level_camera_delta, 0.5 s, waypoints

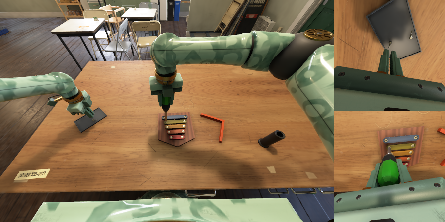R -4 353 312, 0 100 1, 98 0 19, 34. L -401 481 338, 0 100 0, -13 0 99, 5. Base. Camera 541, 0 80 60, 100 0 0

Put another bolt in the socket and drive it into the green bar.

R499502500500500500466 L500500500500500500502
